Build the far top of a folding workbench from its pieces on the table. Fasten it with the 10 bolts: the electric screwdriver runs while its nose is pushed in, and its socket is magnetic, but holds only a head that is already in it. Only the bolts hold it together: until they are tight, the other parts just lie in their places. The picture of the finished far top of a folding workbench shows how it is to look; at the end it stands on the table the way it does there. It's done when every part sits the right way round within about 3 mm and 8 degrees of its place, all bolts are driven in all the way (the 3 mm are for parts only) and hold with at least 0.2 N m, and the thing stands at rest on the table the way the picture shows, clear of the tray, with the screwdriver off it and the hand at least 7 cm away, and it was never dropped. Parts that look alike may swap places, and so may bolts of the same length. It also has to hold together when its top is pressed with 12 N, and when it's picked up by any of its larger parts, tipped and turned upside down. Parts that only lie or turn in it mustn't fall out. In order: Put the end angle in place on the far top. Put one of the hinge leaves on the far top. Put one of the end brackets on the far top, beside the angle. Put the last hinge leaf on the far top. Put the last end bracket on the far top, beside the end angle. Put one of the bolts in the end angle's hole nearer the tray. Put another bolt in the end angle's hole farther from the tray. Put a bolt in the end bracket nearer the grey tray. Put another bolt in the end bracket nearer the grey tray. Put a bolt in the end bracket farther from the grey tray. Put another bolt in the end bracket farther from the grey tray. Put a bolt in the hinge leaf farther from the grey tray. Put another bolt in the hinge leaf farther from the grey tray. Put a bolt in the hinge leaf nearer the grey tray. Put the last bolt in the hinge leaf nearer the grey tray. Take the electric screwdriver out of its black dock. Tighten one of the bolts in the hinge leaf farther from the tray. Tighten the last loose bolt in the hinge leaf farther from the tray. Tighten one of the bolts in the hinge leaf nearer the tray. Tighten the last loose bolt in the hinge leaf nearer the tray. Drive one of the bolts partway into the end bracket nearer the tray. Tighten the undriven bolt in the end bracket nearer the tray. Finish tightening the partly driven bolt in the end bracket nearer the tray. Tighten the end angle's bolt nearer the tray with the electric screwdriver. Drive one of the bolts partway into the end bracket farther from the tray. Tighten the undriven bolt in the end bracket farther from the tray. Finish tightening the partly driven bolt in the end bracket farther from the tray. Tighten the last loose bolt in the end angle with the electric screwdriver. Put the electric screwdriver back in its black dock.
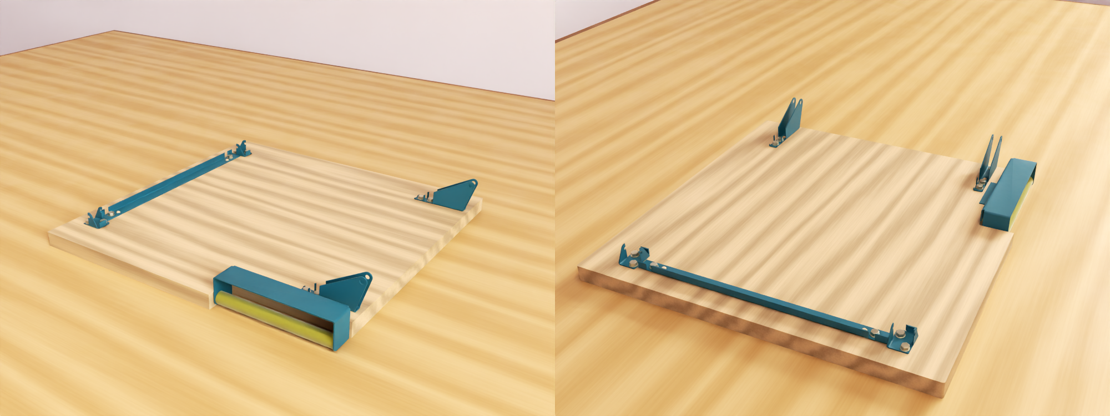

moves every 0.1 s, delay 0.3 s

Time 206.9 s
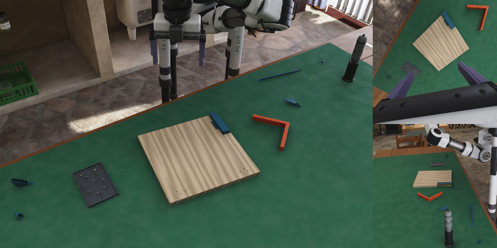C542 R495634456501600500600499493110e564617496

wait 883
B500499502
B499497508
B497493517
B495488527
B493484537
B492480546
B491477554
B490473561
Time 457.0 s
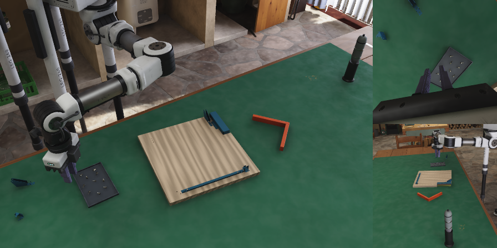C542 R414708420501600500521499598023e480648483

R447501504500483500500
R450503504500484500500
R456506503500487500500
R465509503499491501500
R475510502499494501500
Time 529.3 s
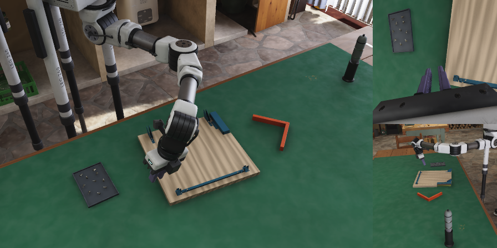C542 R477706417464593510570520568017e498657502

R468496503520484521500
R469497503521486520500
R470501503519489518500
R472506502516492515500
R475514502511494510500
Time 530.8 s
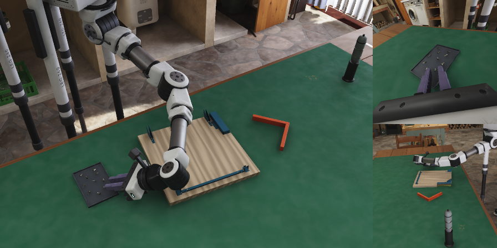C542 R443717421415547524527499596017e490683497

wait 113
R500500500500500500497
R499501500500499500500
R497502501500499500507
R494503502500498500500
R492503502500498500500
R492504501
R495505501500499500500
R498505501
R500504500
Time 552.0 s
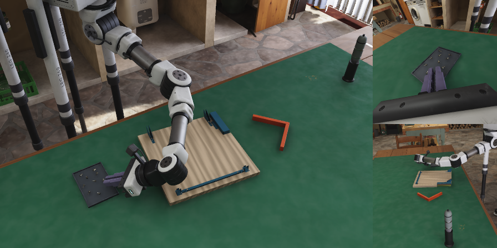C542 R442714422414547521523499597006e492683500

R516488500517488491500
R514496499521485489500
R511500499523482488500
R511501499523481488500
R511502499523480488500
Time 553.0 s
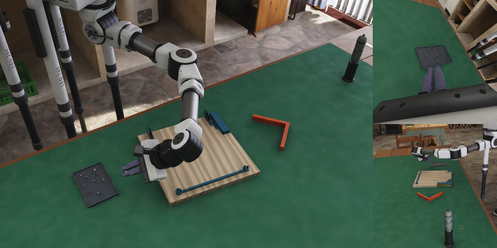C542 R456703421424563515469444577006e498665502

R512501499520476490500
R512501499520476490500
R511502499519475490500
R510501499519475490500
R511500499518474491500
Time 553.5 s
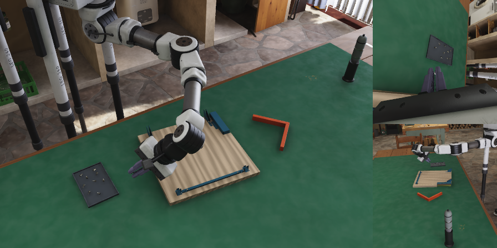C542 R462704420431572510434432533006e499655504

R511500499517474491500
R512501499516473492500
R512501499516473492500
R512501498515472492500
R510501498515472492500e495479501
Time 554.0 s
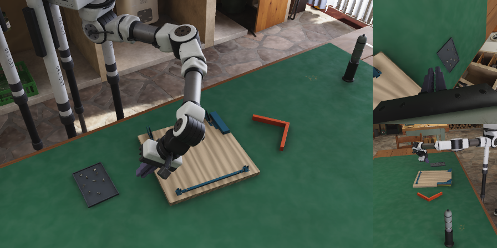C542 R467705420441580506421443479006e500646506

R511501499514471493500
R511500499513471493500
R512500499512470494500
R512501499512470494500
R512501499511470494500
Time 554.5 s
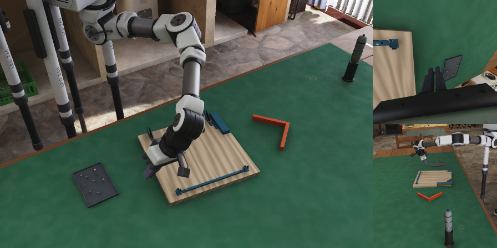C542 R473705419451587500438465430006e499637507

R511501499511470495500e498489503
R511501500510469495500e502497506
R512501499509468495500
R512500499508468496500e502497506
R511499498507469496500e503498506
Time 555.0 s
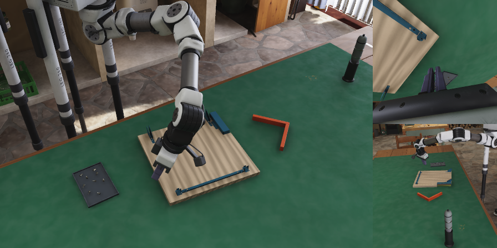C542 R479706418461592495482487403006e497629508

R512501499507468497500e505502507
R512501499506468497500e502497505
R511500499505468497500e502498506
R511500499505468497500e503500506
R511501499504467498500e503499506
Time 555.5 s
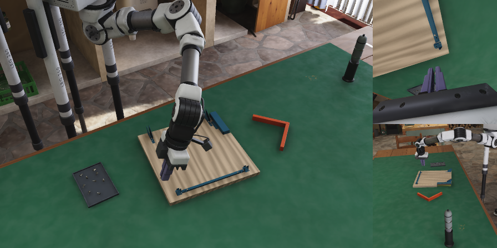C542 R485706418473596489537499407006e498628512

R512501499503467499500
R512500499502467499500
R511501499501469499500
R512505498500473499500
R514509498500478500500
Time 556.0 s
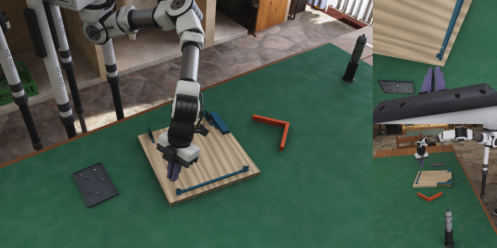C542 R491706417485597483581502442006e499626514

R514513499500484500500
R512515500500490500500
R509513500
R506510500
hold
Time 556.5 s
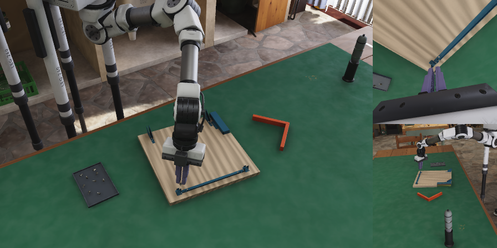C542 R498710416493598480598502478006e497622514

hold
R500500500
hold
hold
hold
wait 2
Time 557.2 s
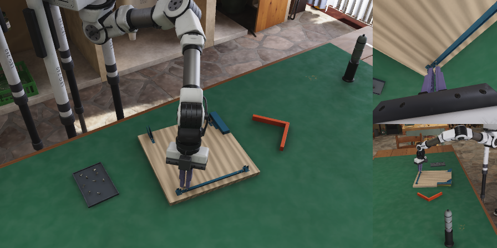C542 R500714416494598479598502480006e498625513

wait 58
R500501501499500500500
R500503503498500501500
R501505505497500501500
R502506506497500502500
R501507505
R500507502
R500506500
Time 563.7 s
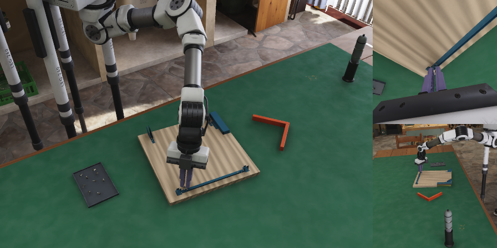C542 R500715418493597476598502480006e499625515

R500504500
hold
hold
hold
hold
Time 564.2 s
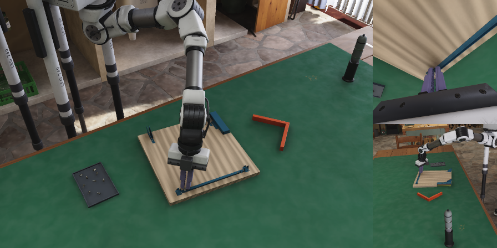C542 R500718419492597476598503479006e500626516

hold
hold
hold
hold
hold
hold
hold
hold
R501500500
hold
hold
R500500499
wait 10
R500500501
hold
hold
hold
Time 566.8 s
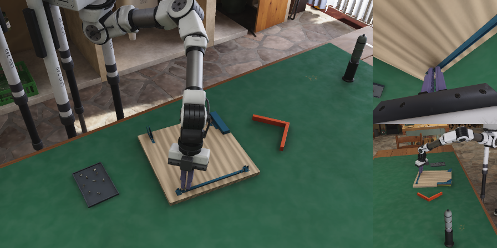C542 R500718418492597476598503480006e500627516

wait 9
R500501500
hold
R500502500
hold
hold
hold
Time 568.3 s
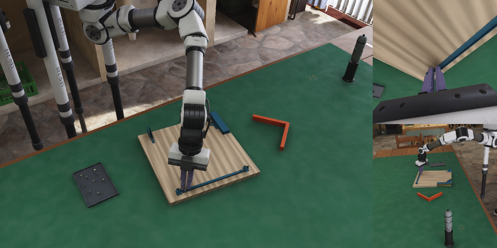C542 R500718419492597476598503480006e500627516

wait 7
R500500500500500500514
R500500500500500500505
hold
hold
R501500500500500500497
hold
hold
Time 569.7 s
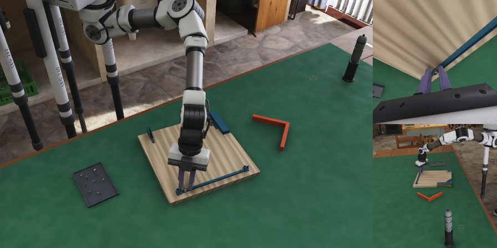C542 R500718419492597476598503479020e500627516

hold
hold
R500500500500500500497
hold
hold
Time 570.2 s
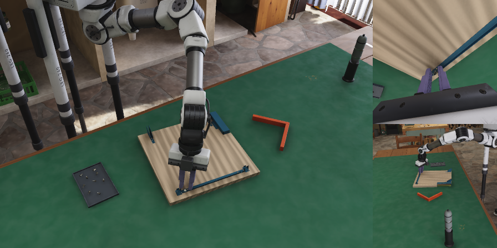C542 R501718419492597476598503480017e501627516

R500500500500500500497
hold
hold
hold
hold
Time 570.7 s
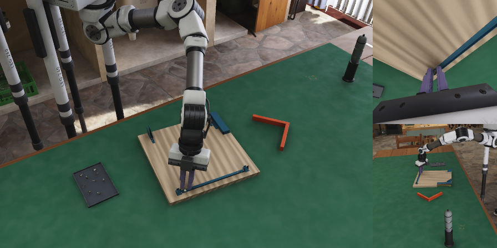C542 R501718419492597476598503480011e501627516

hold
R500497500
R500492499
R499487498
R499484496
R499486496
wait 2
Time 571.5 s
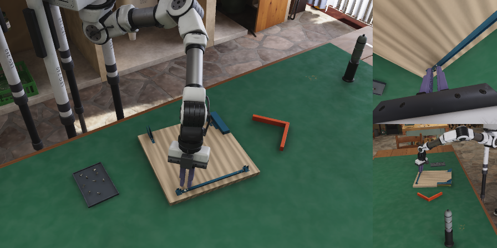C542 R500715418492597475598503479011e500625517

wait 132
R500499500500500500506
R497496500
R494492500500501500500
R491489501500506499500
R490488502501511499500
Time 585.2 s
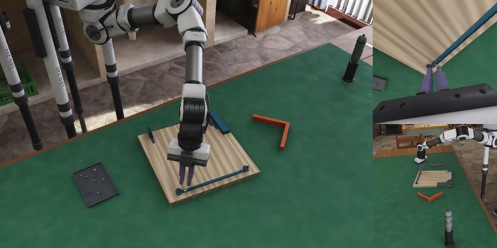C542 R500712417492597476598503480011e499624516

R488491502503517498500
R487494502503522498500
R487497502503526498500
R489499503502527497500
R489499502502528497500
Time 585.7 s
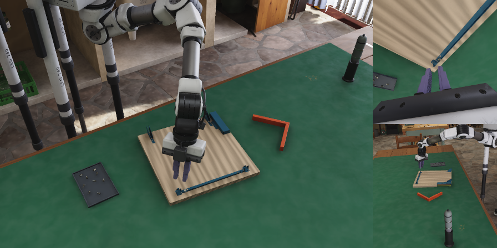C542 R496707418490597478594502466017e499622517

R489500503502529497500
R490500502501529497500
R491500502500529497500
R490500502500528497500
R489501502500528497500
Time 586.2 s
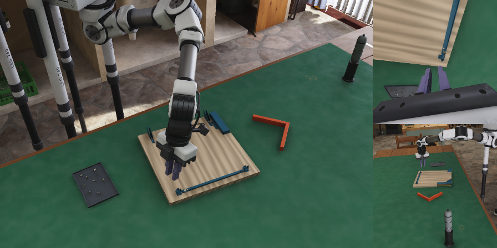C542 R490706419486598488568500426017e499625514

R490501502500528496500
R490500501499529496500
R490499501499529497500
R490500502499528497500
R491501502499528497500
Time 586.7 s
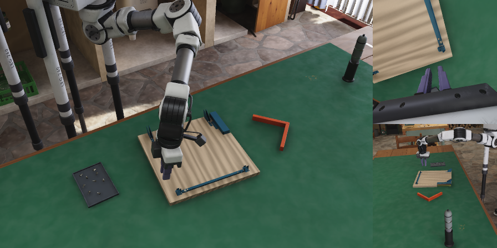C542 R485706420488599495523498403017e498628511

R490500502499529497500
R490500502499529497500
R490500501499528498500
R491500501499528498500
R490500501499528499500
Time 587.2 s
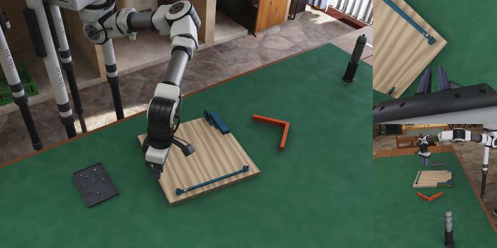C542 R480706421492600498473496404017e498629510

R490500501499529499500
R490500501499529499500
R489500501498529500500
R489500501498528501500
R490500502499528502500
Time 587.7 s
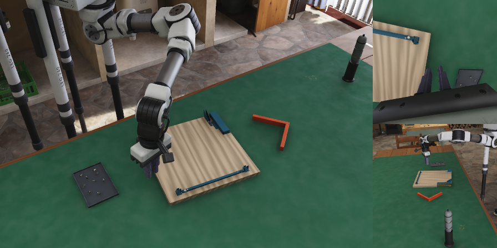C542 R475706422494600500429496429017e498631509

R489500501499528503500
R489500501498529503500
R489501501497529504500
R489500501497528505500
R488500501497528507500
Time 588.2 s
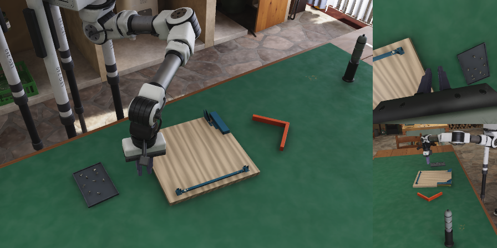C542 R469706423492600501404493473017e499634508

R488500501497528508500
R488500502496528509500
R488500502495528510500
R487500502495528511500
R487499501494528513500
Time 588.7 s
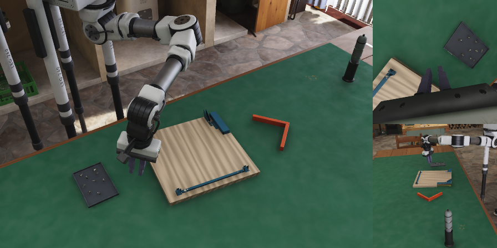C542 R463706423482598502404483523017e500640508

R486499501493527514500
R487499501492526516500
R486498502491526517500
R486498502489526518500
R486498502488525520500
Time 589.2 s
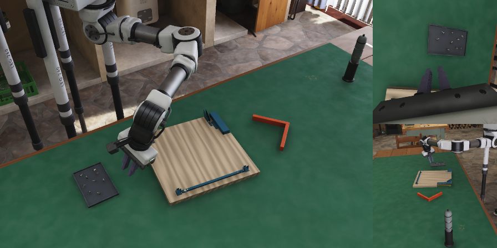C542 R457706424464593505432470567017e502650508

R486497501487524522500
R485497502487523523500
R485497502486521523500
R485497502485519524500
R485501502486515522500
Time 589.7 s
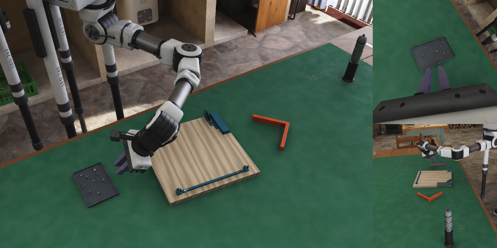C542 R450705425438578510479471593017e501665508

R485507503488511519500
R483516503492507513500
R482522502495504508500
R483525501
R486524502
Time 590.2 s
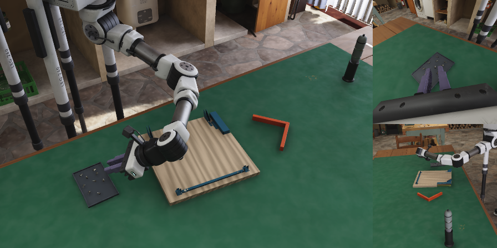C542 R442705426417553517516494599017e497682506

R489519501500500500500
R493513501
R496507500
hold
hold
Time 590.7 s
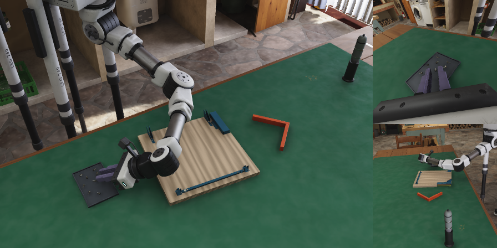C542 R435716427414547518520500598017e493691507

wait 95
R500500500500500500497
R498500500500500500507
R496501500
R493502501
R492503502500499500500
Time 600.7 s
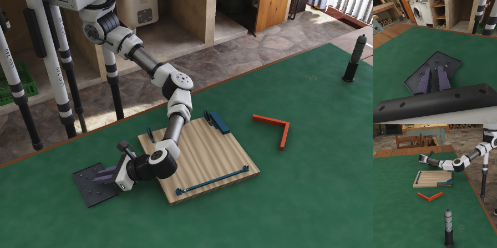C542 R434718427414547518520500598017e493692507

R493504502
R496505501
R497505500
R499504500
hold
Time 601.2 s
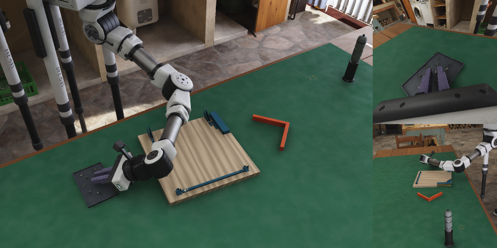C542 R430719428413547517519500598014e493693508

hold
R500500500
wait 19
R500500500500500500497
hold
hold
hold
hold
R500500500500500500497
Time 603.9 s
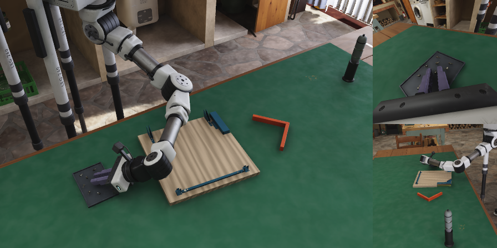C542 R430720428413547517519500598014e492694508

hold
R500500500500500500497
hold
hold
R500500500500500500508
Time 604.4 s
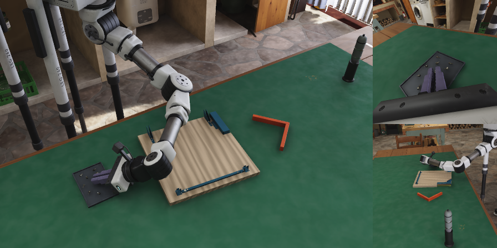C542 R430720428413547517519500598006e492694508

hold
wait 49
R500498500
R501495500
R504489500
R508482501
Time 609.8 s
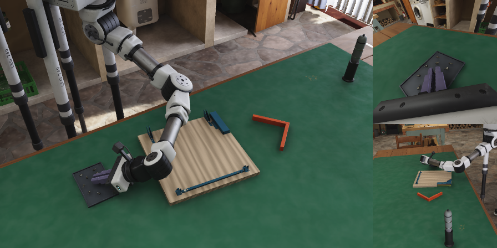C542 R430720428413547517519500598006e492694508

R515474502500500499500
R522468502499500498500
R531470503497501496500
R539477503494502492500
R546487504491502488500
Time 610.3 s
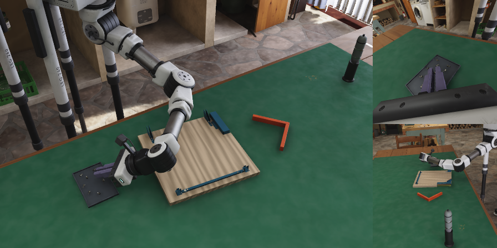C542 R434712428414548517519500598006e494690508

R551495505489503485500
R555501505488504483500
R556503504488505482500
R557503504488505481500
R558504504488505480500
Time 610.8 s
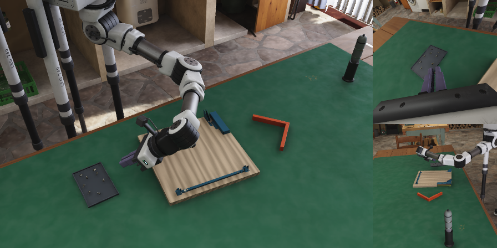C542 R456704430425565512523510597006e501679512

R558503504489506480500
R557503503489506480500
R557502503490506480500
R557503503490506480500
R558502504491507480500
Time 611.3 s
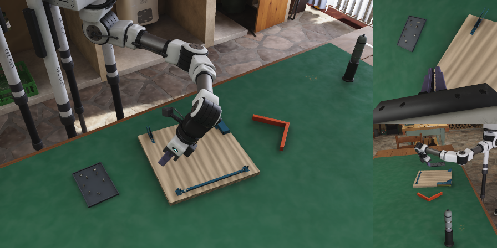C542 R486705432451587502537519591006e506669519

R558502504491507480500
R558501504492507479500
R557501504492507479500
R553503504493506481500
R549507503494505484500
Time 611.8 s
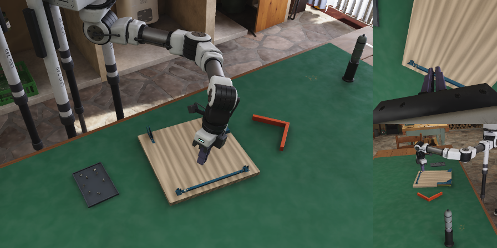C542 R515706433482598490554518582006e510662527

R540511502496504488500
R530514502498503492500
R518513501499501496500
R510511501499500498500
R504507500
